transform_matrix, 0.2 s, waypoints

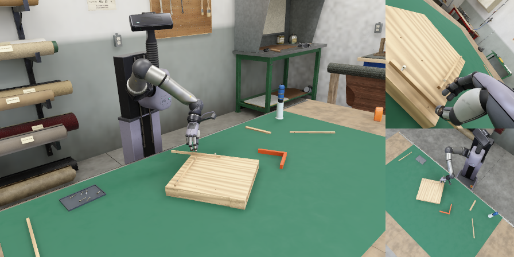R 502 -245 72, 9 -4 -99, 29 -95 7, 19, tips 13 24 104, 20 55 105, 5 55 105, -8 34 55. Base. Camera 1247 -1236 654, -56 74 -37, 81 59 -4
matrix: 0.952 0.293 0.093 0.502 0.298 -0.954 -0.044 -0.245 0.076 0.069 -0.995 0.072; gripper: 0.019; thumb: 0.013 0.024 0.104; index: 0.020 0.055 0.105; middle: 0.005 0.055 0.105; ring: -0.008 0.034 0.055
base: 0.000 0.000 0.000

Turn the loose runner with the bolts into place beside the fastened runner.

matrix: 0.954 0.284 0.099 0.502 0.290 -0.956 -0.048 -0.246 0.081 0.075 -0.994 0.070
